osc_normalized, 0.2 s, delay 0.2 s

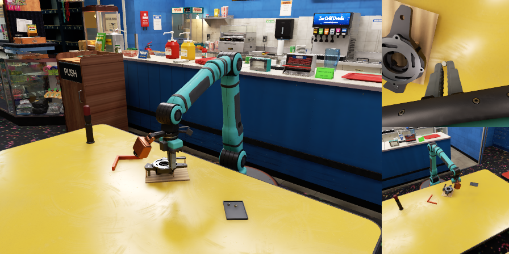R 691 -72 860, -2 3 -100, 47 88 2, 8. Base. Camera 1694 491 1424, -85 -41 -33, -43 90 0

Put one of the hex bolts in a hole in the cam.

[-0.058, -0.238, -0.002, 0.120, 0.114, -0.243, 1.00, 0.000, 0.000, 0.000]
